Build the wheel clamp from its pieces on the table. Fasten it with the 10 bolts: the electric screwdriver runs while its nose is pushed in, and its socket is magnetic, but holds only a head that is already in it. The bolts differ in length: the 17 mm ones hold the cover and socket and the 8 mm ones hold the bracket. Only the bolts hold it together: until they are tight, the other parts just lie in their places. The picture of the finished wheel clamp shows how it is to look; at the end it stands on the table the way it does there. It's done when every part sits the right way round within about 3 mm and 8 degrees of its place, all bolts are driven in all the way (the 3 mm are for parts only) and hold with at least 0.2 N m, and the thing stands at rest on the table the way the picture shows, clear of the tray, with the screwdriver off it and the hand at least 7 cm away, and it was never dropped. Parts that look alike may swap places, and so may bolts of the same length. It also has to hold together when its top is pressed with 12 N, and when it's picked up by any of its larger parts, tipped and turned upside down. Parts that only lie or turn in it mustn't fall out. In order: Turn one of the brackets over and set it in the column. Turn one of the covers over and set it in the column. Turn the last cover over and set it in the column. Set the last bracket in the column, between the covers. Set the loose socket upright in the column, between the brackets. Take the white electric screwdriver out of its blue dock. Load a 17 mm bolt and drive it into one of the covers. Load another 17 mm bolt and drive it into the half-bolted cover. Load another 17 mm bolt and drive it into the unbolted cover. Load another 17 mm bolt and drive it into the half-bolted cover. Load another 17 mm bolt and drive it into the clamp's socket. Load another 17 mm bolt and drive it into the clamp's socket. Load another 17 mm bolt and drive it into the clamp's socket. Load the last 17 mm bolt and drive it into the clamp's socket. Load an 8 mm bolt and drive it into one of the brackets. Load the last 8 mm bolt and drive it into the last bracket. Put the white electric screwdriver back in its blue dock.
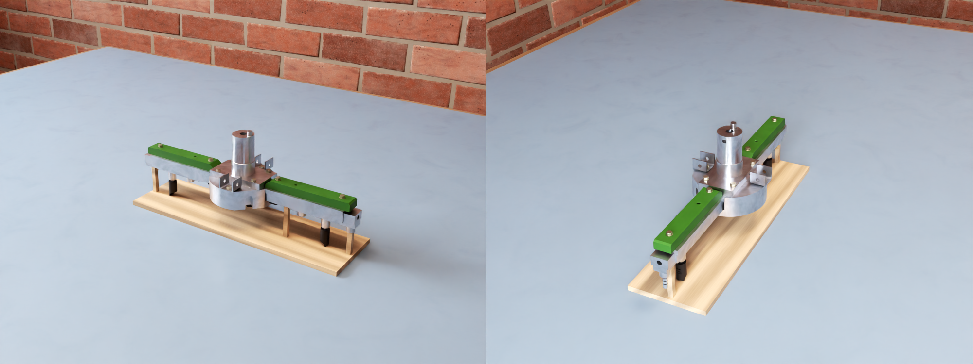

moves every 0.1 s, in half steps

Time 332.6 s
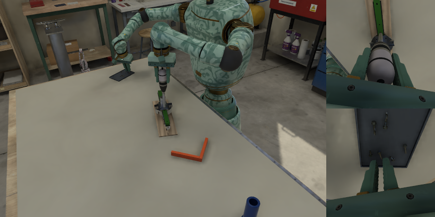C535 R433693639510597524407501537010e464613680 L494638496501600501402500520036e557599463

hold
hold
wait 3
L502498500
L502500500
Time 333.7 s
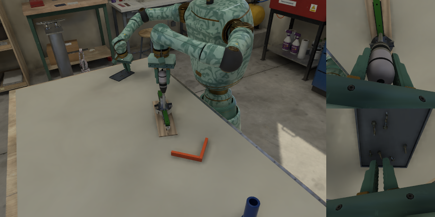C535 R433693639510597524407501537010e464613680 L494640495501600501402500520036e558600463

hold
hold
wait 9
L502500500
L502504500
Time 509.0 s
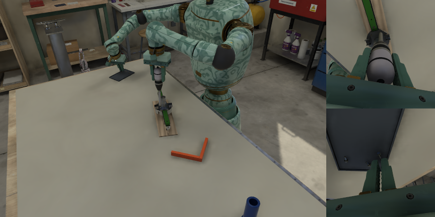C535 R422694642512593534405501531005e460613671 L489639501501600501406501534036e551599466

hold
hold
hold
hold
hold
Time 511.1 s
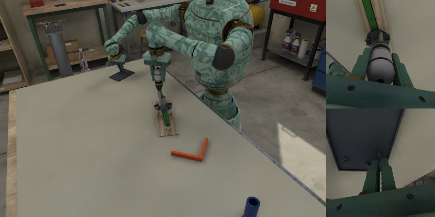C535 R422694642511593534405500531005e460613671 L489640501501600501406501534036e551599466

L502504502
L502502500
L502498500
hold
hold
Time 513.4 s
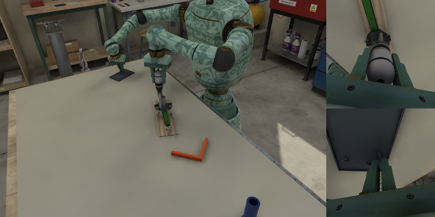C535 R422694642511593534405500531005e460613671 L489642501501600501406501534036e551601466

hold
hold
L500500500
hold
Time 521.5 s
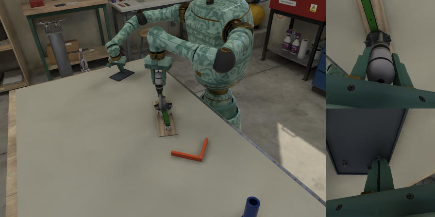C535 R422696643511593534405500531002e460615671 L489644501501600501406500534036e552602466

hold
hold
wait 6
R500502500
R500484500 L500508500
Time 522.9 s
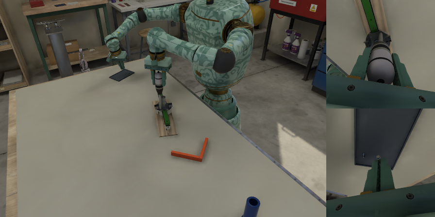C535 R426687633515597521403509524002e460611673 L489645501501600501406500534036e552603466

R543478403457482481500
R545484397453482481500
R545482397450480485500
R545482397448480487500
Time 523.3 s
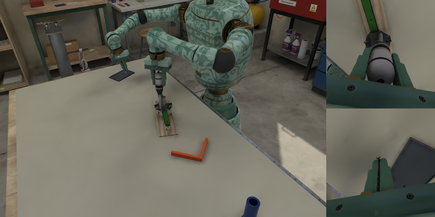C535 R435683611526596491403526503002e460613673 L489645501501600501406500534036e552603466

R545480397448482489500
R545478395448482491500
R545476393446484494500 L500508500
R545476395446484496500
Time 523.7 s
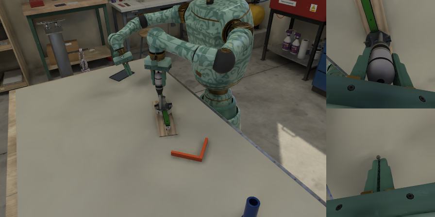C535 R445678588534585460406528479002e461620671 L489645501501600501406501534036e552603466

R543476397446486498500
R543476397446486500500
R543476401446488502500
R541476405446492504500
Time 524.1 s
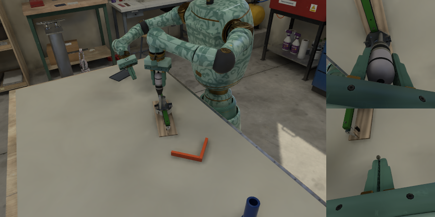C535 R454673565539565434409515461002e462629667 L489645501501600501406501534036e552603466

R537476411450494507500
R528480429462496505500 L502508500
R519486451472498503500
R511494476
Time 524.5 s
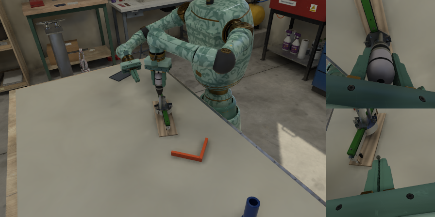C535 R459669552539547421410501456002e465638662 L489645501501600501406500534036e552603466

hold
R502500498498500500500
L500508502
R500502500
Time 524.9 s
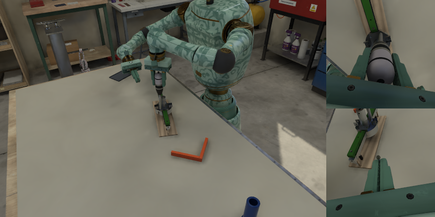C535 R459669551539546420410500456002e465639662 L489645501501600501406501533036e552603466

hold
R500500500
hold
hold
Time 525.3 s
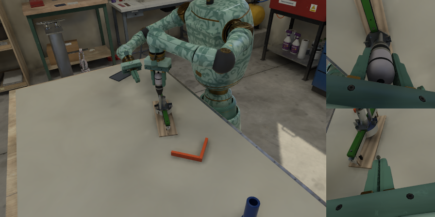C535 R459669551539546420410500456002e465639662 L489645501501600501406501533036e551603466

hold
L502504500502498500500
L502498500502494500500
L502486500502492500500
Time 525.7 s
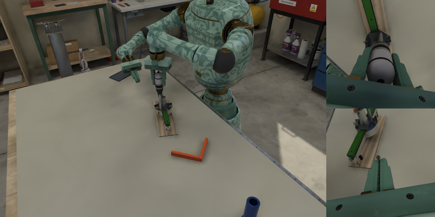C535 R459670551539546420410500456002e465639662 L489644501501600501405500531036e552603466

L502472500
L502470502500496500500
hold
hold
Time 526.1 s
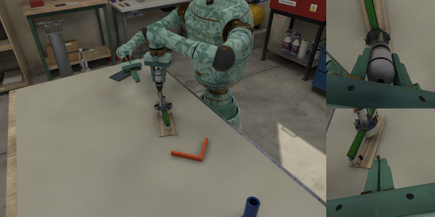C535 R459669551539546420410500456002e465639662 L489641501501600502404500528036e552600466

hold
hold
hold
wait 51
L502492500
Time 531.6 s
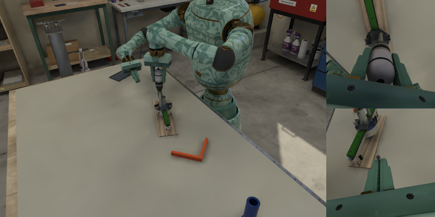C535 R459670551539546420410500456002e465639662 L489641501501600502404500529036e552600466

L502472500
L500452502
L498438506
L494434514
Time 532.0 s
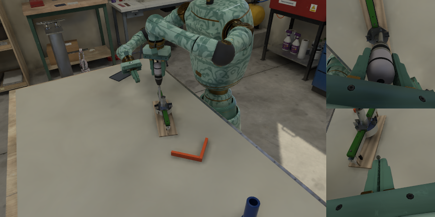C535 R459670551539546420410500456002e465639662 L489631502501600502404500528036e551595467

L479446537500498500500
L462464563500494500500
L452480581500494500500
L448488587500494500500
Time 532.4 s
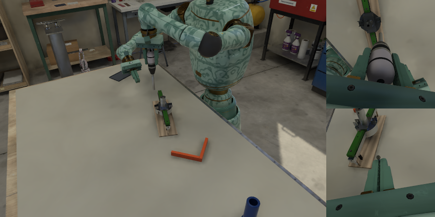C535 R459670551539547420410500456002e465639662 L480624516502600502403501525036e540589475

L450490587500494502500
L450490587500494502500
L447492589500494502500
L445492588500494502500
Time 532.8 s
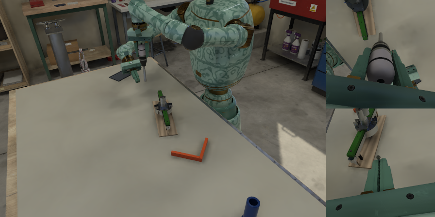C535 R459670551539547420410500456002e465639662 L469623535502600502402501520036e525587489

L448492585502494502500
L454490577502494502500e458500577
L466492559500496502500
L477496539500496502500
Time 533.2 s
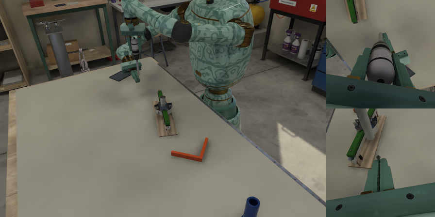C535 R459670551539546420410500456002e465639662 L460621550501600502401501517036e516586506

L489498518
hold
L502496500
hold
hold
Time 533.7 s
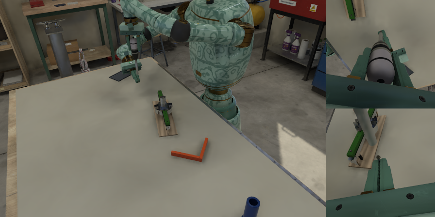C535 R459670551539546420410500456002e465639662 L459621551501600502401500516036e515586508

hold
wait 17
R502492500
R502476500
R502466500
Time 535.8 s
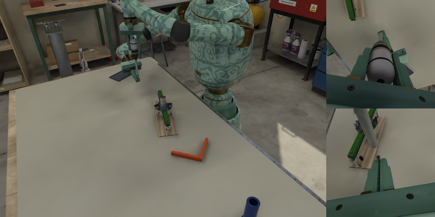C535 R459667551539546420410500456002e465638662 L459621551501600502401500516036e515586508

R502470500
R500478498
R500488500
hold
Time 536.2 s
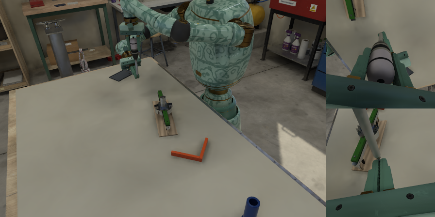C535 R459663551539547420410500456002e464636662 L459621551501600502401500516036e515586508

hold
hold
hold
hold
hold
hold
hold
hold
R502498500
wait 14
R502498500
R502496500
R502494500
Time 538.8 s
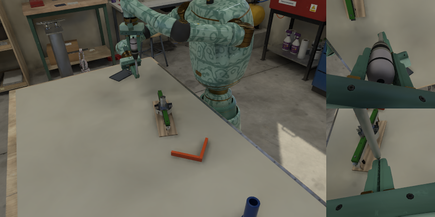C535 R459663551539546420410500456002e464636662 L459621551501600502401500516036e515586508

R502494500
R502494500
R502494500
hold
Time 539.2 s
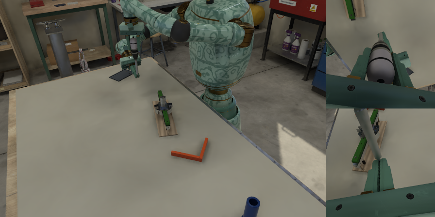C535 R459662551539547421410500456002e464635662 L459621551501600502401500516036e515586508

hold
hold
R502498500
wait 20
L500498500500502500500
L500498500500512500500
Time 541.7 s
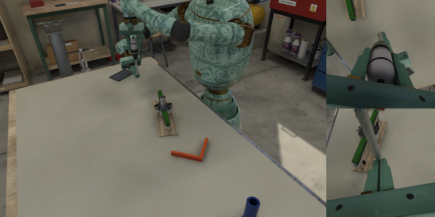C535 R459662551539547420410500456002e464635662 L459621551501600502402501518036e515586509

L502498502500518500500
L502498502500504500500
L502498502500486500500
L502498502500476500500
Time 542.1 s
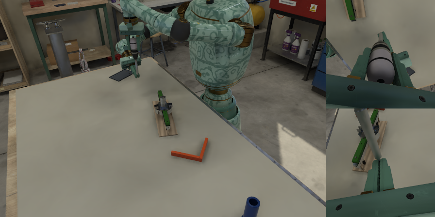C535 R460662551539547421410500456002e464635662 L459621551501600502401501516036e515586509

L502498500500472500500
L502498500500474500500
L502498500502478500500
L502498502500486500500
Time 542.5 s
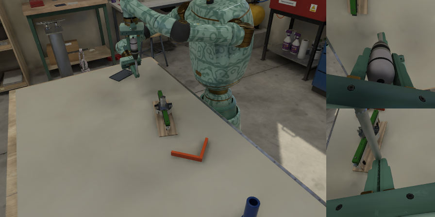C535 R460662551539547421410500456000e464635662 L459621551501600503400501498036e515587509

L502496502
hold
hold
hold
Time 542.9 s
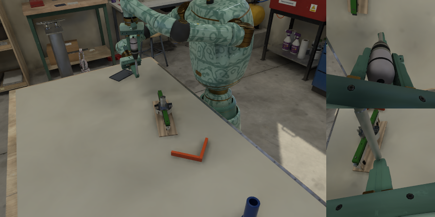C535 R460662551539547421410500456000e464635662 L459621551501600502400501497036e515587509

hold
hold
hold
hold
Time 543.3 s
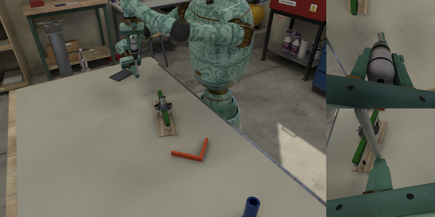C535 R459662551539547420410500456000e464635662 L459621551501600502400501497036e515587509

L502498500502500500500
hold
hold
hold
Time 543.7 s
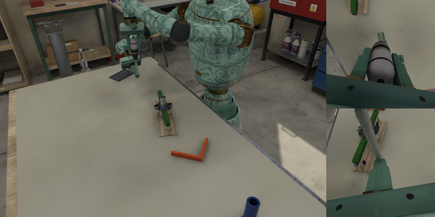C535 R459662551539547421410500456000e464635662 L459621551501600502400501497036e515587509

L502500502
L502498500
L502496500
hold
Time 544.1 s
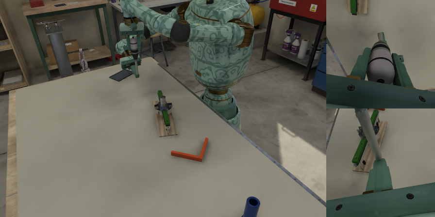C535 R460662551539547421410500456000e464635662 L459621551501600503400501497036e515587509

hold
hold
hold
hold
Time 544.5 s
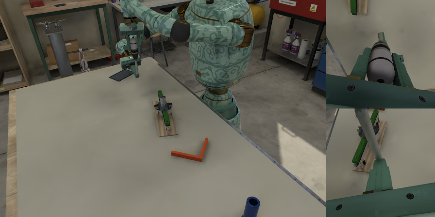C535 R459662551539547421410500456000e464635662 L459621551501600503400501497036e515587509

hold
hold
hold
hold
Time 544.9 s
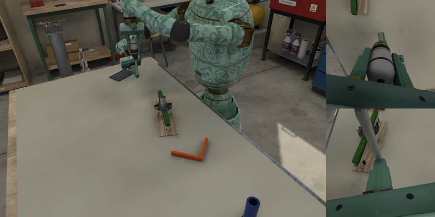C535 R460662551539547420410500456000e464635662 L459621551501600503400501497036e515587509

hold
hold
hold
R500498502500498500514
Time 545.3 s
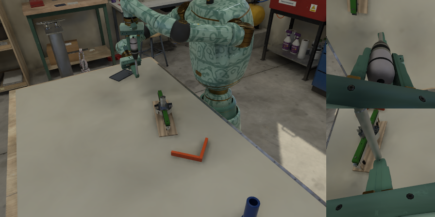C535 R460662551539547421410500456000e464635662 L459621551501600503400501497036e515587509

R502498500500500500510
hold
hold
hold
R496504514502500502500
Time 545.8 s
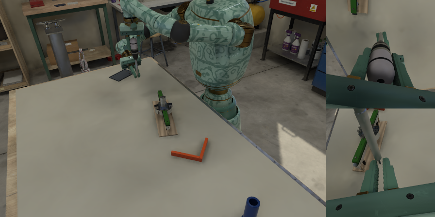C535 R460662551539547420410500456010e464635662 L459621551501600503400501497036e515587509

R487508532504500502500
R478516555512502504500
R472524577522506507500
R469530589528506509500 L506488496
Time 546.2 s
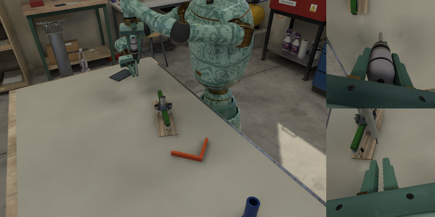C535 R455665562535555424409501458010e465632670 L459621551501600503400501497036e515587509

R467532595532506511500 L512476490498504500500
R465530597534508511500 L531482473498512500500
R465530599534508511500 L551498453500520500500
R465530597532508511500 L566512438502526500500
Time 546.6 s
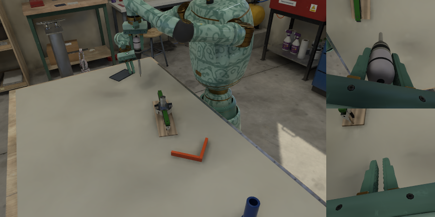C535 R447673584526574438407503464010e467624681 L465619545501600502400500506036e519586501

R465530597532508511500 L570516432500528500500
R467530599534508511500 L570516432500528498500
R467530599534506511500 L570516436500528498500e556520430
R467530601534506513500 L570516436500528498500
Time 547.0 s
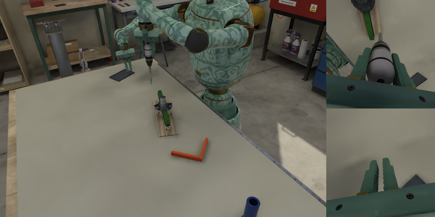C535 R440679605517588456405504471010e470619688 L480623531501600502404500527036e531590483

R467530601534508513500 L570516434498528498500
R467528601534508511500 L564520440498526498500
R465526601534508511500 L553526450500522500500
R467530591530508511500 L537536465500516500500
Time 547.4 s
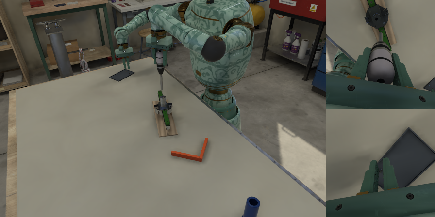C535 R432685628507597478403502477010e473615694 L493629518501600501410500544036e545593471

R476536575526506509500 L521542481500508498500
R485540550518504507500 L508540494
R491538522 L502534498
R498526504 L502522500
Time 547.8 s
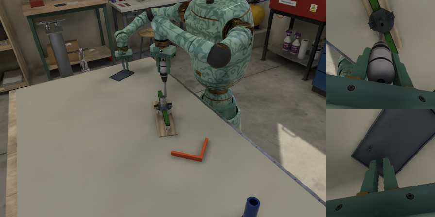C535 R428694639502599490402500480010e474616694 L495638515502600501412501548036e548599468

R502510500
hold
hold
hold
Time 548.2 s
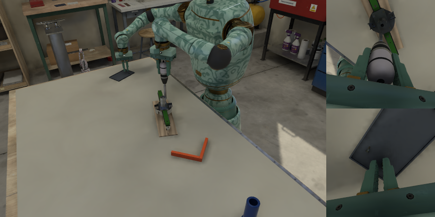C535 R428695639502599490402500480010e474617694 L495639515502600501412501548036e548600468

hold
hold
hold
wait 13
L500500500
